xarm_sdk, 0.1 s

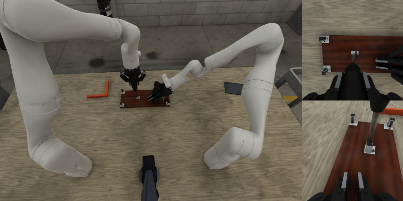R 435 -37 39, -14 78 -61, 98 18 0, 13. L 453 60 172, 5 0 -100, 0 -100 0, 28. Camera -90 -4 813, 55 -3 -84, -5 -100 0
right.set_servo_cartesian([434.7, -37.4, 39.0, 179.8, -52.2, 100.3])
right.set_gripper_position(129)
left.set_servo_cartesian([453.1, 60.3, 171.9, -179.9, -2.6, 0.1])
left.set_gripper_position(280)

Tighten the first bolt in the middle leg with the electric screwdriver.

right.set_servo_cartesian([434.5, -37.6, 36.1, 180.0, -51.9, 100.2])
left.set_servo_cartesian([452.2, 60.4, 167.0, -179.8, -2.3, 0.1])
left.set_gripper_position(4)
